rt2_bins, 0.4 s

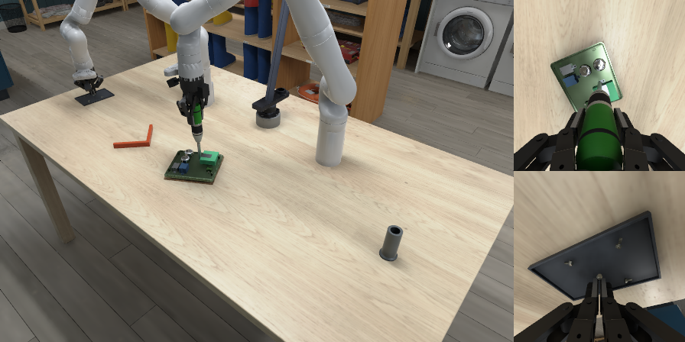R 347 -749 37, -20 -31 -93, 85 -52 0, 2. L 378 3 193, 0 0 -100, -99 -16 0, 39. Camera 1103 898 831, -60 -52 -61, -66 75 0

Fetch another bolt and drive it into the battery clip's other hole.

0 137 179 140 157 119 139 255 128 128 125 128 128 128 166
